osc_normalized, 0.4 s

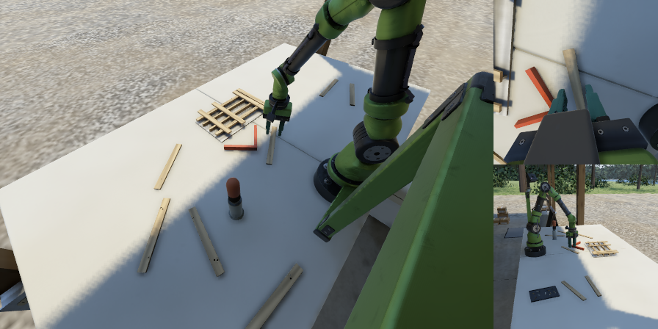R 300 -18 811, 0 -1 -100, -86 -51 0, 38. Camera 29 445 1297, 40 -44 -80, -74 -67 0

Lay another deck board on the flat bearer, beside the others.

[-0.055, 0.094, 0.027, -0.005, -0.009, 0.000, 0.20]
